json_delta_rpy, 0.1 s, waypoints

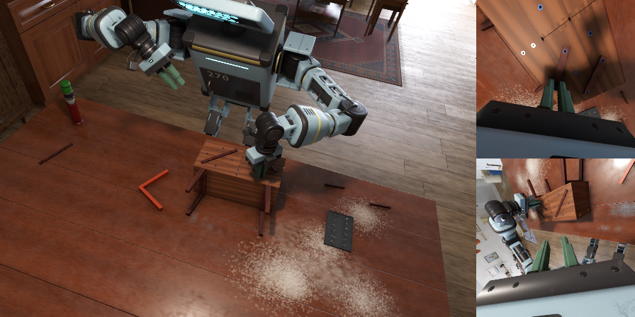R 433 -84 378, 0 70 -71, 0 -71 -70, 24. L 517 249 168, 0 1 -100, -74 68 1, 9. Base. Camera 1271 324 1019, -67 -14 -73, -30 95 9

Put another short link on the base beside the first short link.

{"right": {"position": {"x": 0.6, "y": 0.5, "z": 0.7}, "rotation": {"roll": -0.3, "pitch": 0.1, "yaw": 0.3}}, "left": {"position": {"x": 0.0, "y": 0.0, "z": -4.0}, "rotation": {"roll": -0.4, "pitch": -0.3, "yaw": -0.5}, "grip": 0.00}, "base": {"forward": 0.0, "left": -0.6, "turn_left": 0.0}}
